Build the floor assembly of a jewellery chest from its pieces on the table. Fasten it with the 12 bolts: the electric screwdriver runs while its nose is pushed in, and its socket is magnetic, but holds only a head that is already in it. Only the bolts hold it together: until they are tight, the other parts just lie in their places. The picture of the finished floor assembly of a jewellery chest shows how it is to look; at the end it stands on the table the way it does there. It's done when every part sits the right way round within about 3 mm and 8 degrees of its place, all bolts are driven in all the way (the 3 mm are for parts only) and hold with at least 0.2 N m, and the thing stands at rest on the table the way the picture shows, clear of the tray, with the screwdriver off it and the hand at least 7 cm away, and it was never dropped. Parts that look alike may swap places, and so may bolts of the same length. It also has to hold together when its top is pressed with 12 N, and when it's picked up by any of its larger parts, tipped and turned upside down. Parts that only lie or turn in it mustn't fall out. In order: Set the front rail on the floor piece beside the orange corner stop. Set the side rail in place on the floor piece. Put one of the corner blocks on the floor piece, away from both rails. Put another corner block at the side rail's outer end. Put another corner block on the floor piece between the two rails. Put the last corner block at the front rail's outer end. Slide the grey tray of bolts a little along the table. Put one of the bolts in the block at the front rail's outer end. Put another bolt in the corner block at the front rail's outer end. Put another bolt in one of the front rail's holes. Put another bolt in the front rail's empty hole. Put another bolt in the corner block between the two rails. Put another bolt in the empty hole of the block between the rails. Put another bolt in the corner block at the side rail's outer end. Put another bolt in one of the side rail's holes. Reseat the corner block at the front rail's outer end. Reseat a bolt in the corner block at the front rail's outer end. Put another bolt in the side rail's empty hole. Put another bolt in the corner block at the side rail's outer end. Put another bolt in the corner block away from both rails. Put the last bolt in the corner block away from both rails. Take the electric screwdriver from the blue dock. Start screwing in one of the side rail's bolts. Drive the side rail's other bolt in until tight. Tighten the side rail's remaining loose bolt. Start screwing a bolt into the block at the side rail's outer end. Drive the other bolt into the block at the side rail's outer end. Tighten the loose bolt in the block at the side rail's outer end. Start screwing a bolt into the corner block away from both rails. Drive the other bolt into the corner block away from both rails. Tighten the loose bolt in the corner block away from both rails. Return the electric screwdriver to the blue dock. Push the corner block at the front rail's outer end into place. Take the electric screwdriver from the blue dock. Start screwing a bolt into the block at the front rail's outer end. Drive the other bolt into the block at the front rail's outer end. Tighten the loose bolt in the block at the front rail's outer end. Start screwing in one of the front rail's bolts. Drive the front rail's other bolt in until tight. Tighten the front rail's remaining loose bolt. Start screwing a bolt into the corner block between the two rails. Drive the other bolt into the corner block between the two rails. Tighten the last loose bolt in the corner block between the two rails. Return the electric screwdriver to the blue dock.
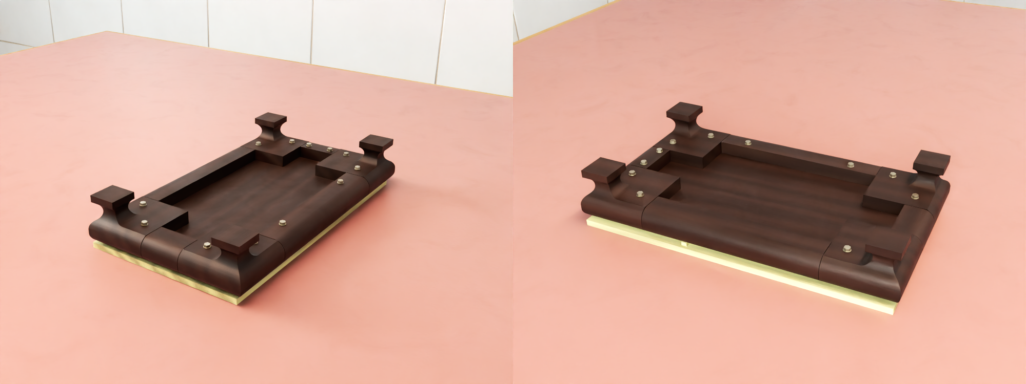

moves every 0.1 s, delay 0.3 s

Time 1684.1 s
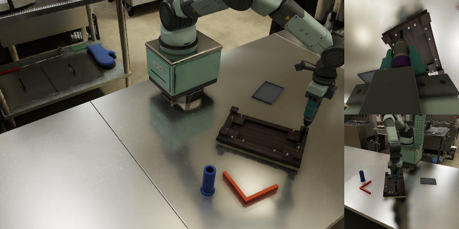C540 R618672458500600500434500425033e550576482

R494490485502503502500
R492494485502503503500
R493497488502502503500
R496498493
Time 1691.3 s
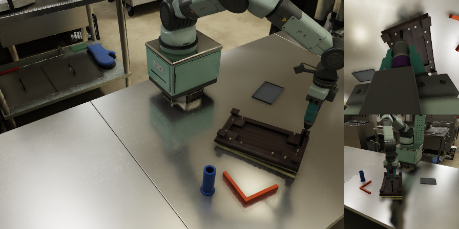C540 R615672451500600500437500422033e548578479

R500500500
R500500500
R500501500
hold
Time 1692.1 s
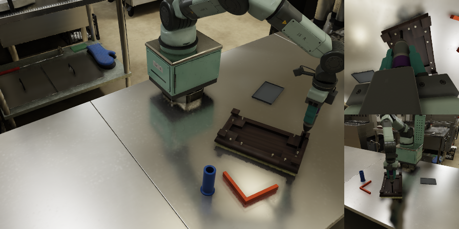C540 R615674451500600500437500423033e548578479

hold
hold
hold
hold
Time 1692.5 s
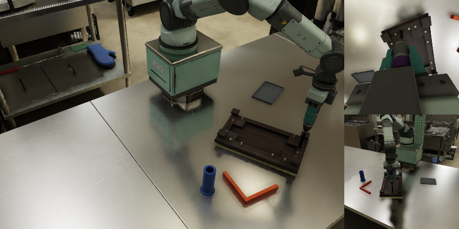C540 R615674451500600500437500423033e548579479

R499503501500497501500
R499500501500495501500
R499493501
R499488500
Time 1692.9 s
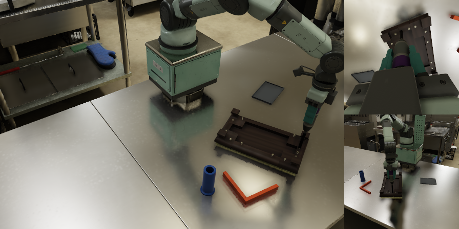C540 R615674451500600500437500422033e548579479

R499488500
hold
hold
hold
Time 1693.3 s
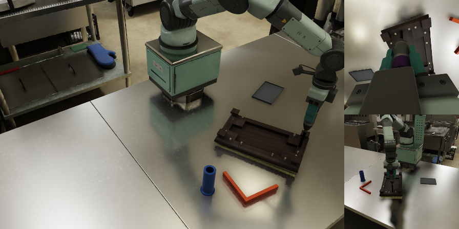C540 R615671451500600500440500420033e547577480

hold
hold
R500498500
R501496500
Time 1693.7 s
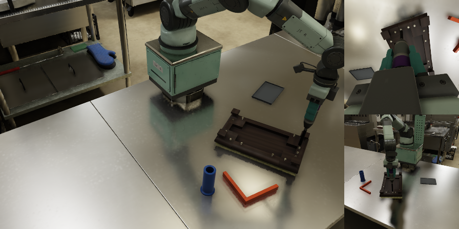C540 R615670451499600500440500420033e547577480

R501494500
R500493500
R500492499
R500493500
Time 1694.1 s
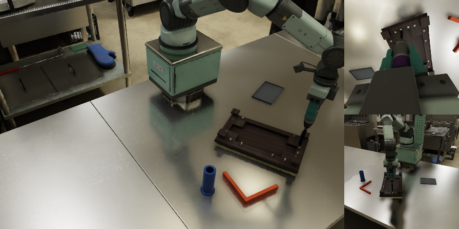C540 R615670451499600500440500420033e547577480

R500495500
R500497500
hold
hold
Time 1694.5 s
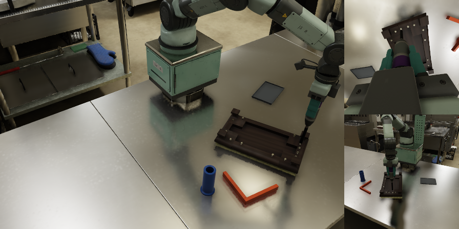C540 R615667451499600500440500420033e547575480

hold
hold
hold
hold
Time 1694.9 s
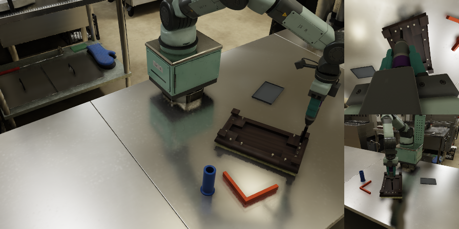C540 R615667451499600500440500420033e547575480

hold
hold
hold
hold
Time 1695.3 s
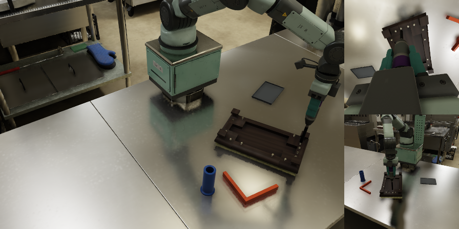C540 R615667451499600500440500420033e547575480

hold
hold
hold
hold
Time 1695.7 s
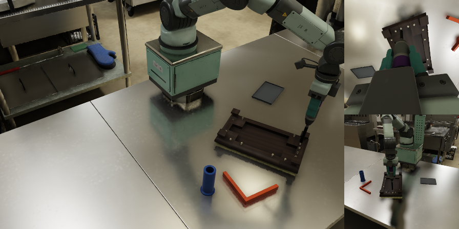C540 R615667451499600500440500420033e547575480

hold
hold
hold
hold
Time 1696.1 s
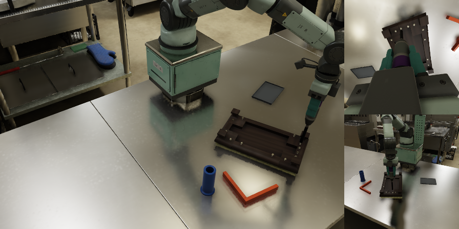C540 R615667451499600500440500420033e547575480

hold
hold
hold
hold
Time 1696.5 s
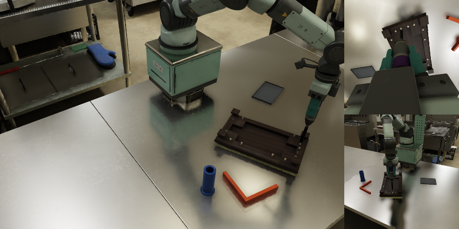C540 R615667451499600500440500420033e547575480

hold
hold
hold
hold
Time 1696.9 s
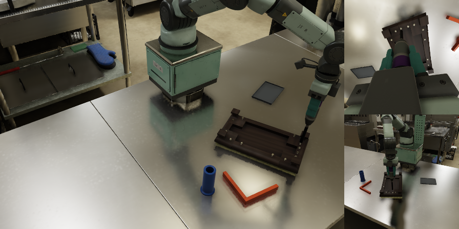C540 R615667451499600500440500420033e547575480

hold
hold
hold
hold
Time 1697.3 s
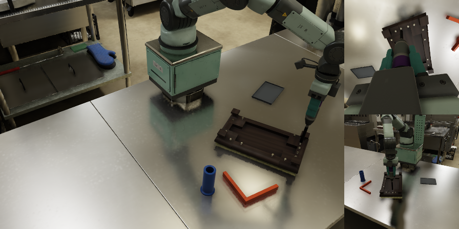C540 R615667451499600500440500420033e547575480

hold
hold
hold
hold
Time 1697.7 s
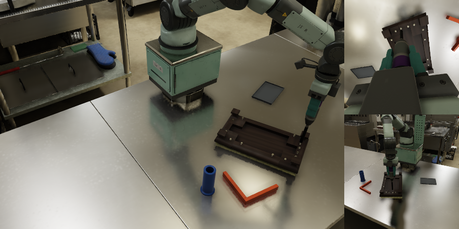C540 R615667451499600500440500420033e547575480

hold
hold
hold
hold
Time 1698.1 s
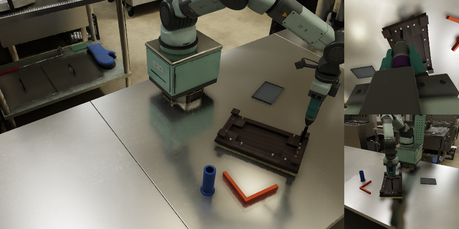C540 R615667451499600500440500420033e547575480

hold
hold
hold
hold
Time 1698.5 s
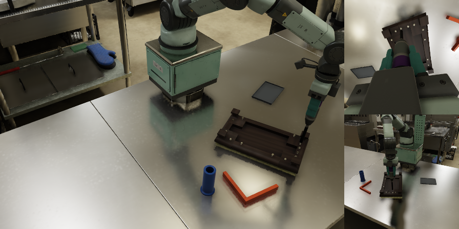C540 R615667451499600500440500420033e547575480

hold
hold
hold
R499499499
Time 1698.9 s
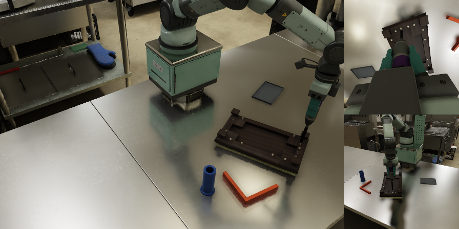C540 R615667451499600500440500420033e547575480

R497500493
R495500487501500499500
R494501485
R494502486502500500500
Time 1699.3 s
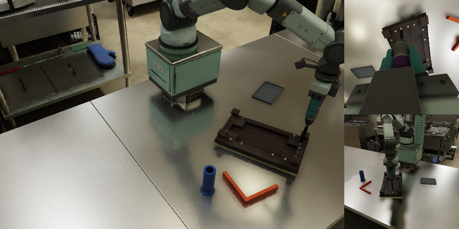C540 R614667450499600500440500420033e547576480

R496501491
hold
hold
hold
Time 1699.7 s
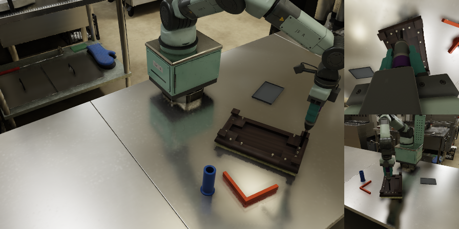C540 R612668444500600503440502420033e545579477

hold
hold
hold
hold
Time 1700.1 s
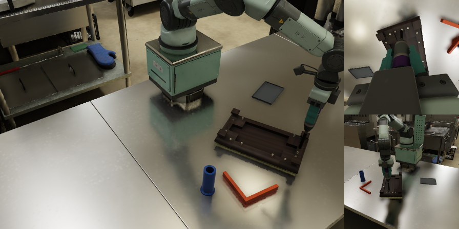C540 R612668444500600503440502420033e545579477

hold
hold
hold
hold
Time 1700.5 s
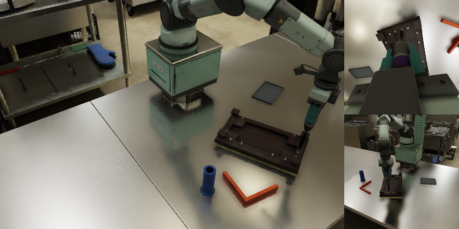C540 R612668444500600503440502420033e545579477

hold
hold
hold
hold
